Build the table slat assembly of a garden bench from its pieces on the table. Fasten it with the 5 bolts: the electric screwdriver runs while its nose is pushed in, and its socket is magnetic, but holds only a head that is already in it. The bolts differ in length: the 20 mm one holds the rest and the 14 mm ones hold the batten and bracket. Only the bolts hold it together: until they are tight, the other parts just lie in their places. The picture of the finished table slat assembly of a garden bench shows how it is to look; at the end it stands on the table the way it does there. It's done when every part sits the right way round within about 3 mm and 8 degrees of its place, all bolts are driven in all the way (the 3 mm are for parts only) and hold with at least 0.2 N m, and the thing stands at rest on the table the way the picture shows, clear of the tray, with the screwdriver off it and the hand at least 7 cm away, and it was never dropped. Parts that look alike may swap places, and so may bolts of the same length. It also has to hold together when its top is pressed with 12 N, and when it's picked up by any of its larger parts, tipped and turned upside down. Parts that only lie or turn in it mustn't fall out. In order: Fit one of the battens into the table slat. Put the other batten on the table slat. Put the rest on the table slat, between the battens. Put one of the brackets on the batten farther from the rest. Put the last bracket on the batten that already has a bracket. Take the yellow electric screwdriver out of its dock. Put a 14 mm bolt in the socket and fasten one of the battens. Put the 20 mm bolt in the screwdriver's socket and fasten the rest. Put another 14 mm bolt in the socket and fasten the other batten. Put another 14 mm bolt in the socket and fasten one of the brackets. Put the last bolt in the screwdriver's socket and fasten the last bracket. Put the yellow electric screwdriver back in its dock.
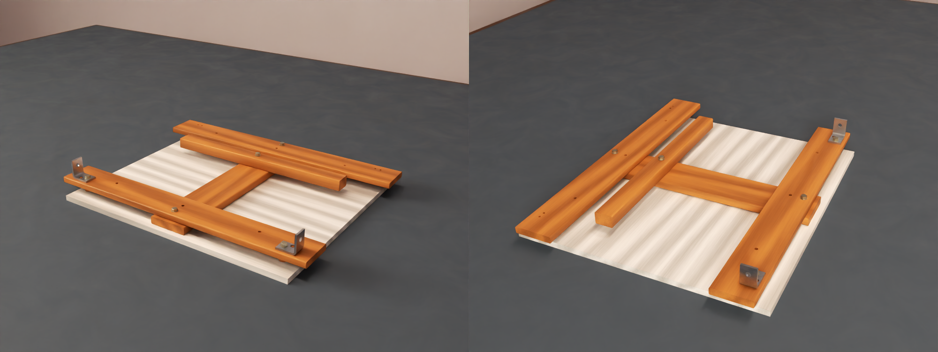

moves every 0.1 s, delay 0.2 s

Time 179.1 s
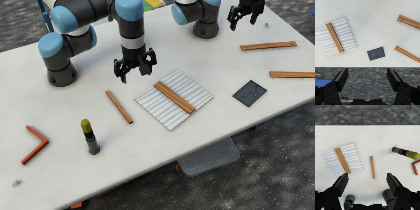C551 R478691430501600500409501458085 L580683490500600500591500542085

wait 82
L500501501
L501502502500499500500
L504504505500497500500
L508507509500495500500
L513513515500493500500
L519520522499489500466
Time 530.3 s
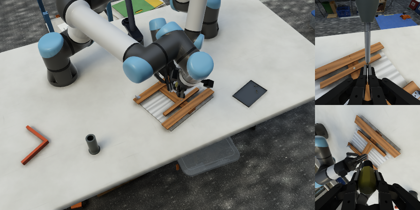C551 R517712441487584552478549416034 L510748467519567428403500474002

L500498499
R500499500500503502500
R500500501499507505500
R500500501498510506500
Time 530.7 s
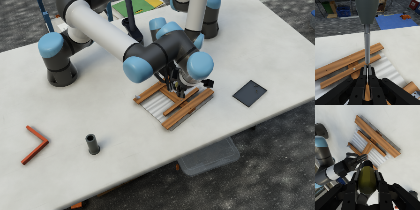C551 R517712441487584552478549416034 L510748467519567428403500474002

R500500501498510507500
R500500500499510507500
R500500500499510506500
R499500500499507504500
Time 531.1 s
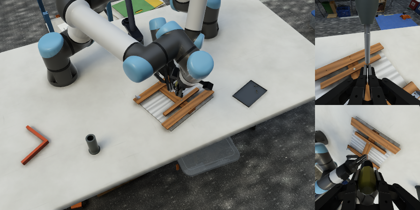C551 R517712441486584552461544419034 L510748467519567428403500474002

R500500501
R500500501500501501500
hold
hold
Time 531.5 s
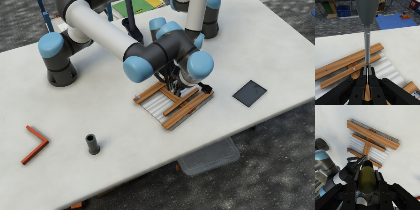C551 R517712441487584552453541422034 L510748467519567428403500474002

R500500500
hold
hold
hold
hold
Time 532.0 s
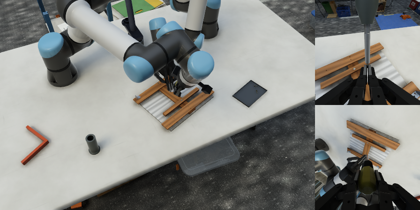C551 R517712441487584552452540422034 L510748467519567428403500474002

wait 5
R500500501500504502500
R500500501499509506500
R500499501498512508500
R500500501498513508500
R500500501498513508500
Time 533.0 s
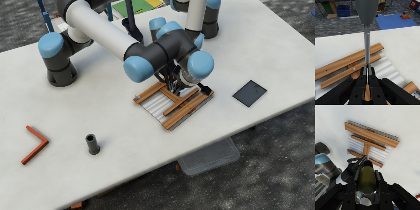C551 R517712441486585552441535427034 L510748467519567428403500474002

R500500500498513508500
R500500500499509506500
R500500500500504502500
hold
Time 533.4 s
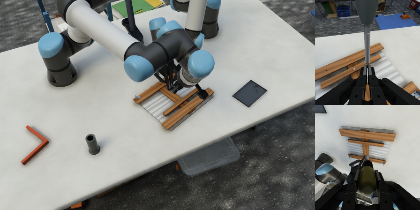C551 R517712441486585551426526438034 L510748467519567428403500474002

hold
hold
hold
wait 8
R500500501500503501500
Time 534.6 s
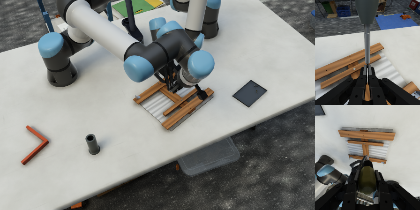C551 R517712441486585551426525438034 L510748467519567428403500474002

R500500501499508505500
R500500501499511507500
R500500501498513508500
R500500501498513508500
R500500500498513508500
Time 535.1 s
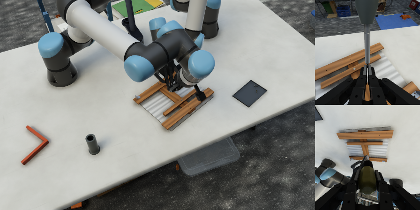C551 R517712441486585551417518447034 L510748467519567428403500474002

R500500500499511506500
R500500500500506503500
hold
R500500501
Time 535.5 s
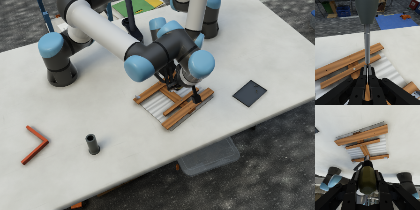C551 R517712441486585551408508462034 L510748467519567428403500474002

hold
hold
hold
hold
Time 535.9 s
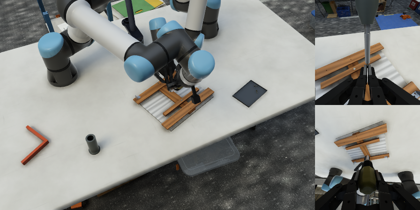C551 R517712441486585551408508462034 L510748467519567428403500474002

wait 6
R500500500500503501500
R500500500499508505500
R500500500498511507500
R500500501498513508500
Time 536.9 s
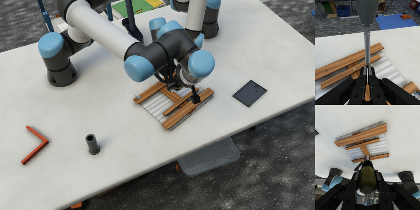C551 R517712441486585551406506465034 L510748467519567428403500474002

R500500501498513508500
R500499500498513508500
R500499500499510506500
R500499500500505503500
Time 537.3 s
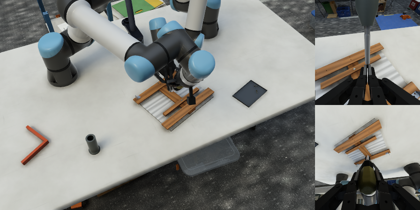C551 R518712442485585551402493483034 L510748467519567428403500474002

hold
hold
hold
hold
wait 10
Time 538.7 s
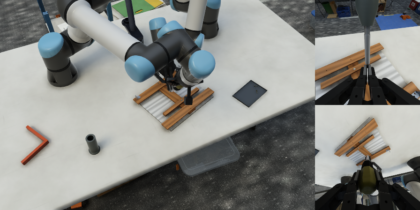C551 R518712442485585551401489490034 L510748467519566428403500474002

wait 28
L500501499500500500514
L500501499500500500505
hold
hold
hold
hold
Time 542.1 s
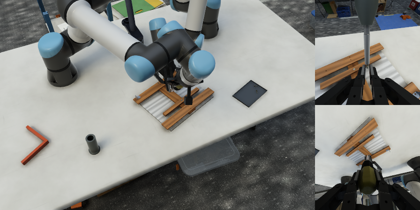C551 R518712442485584552401489490034 L510748467519566428403500474011

L500499501
L500499502
L499498504
L498498506
R501499500499500500500 L499502508502500500500
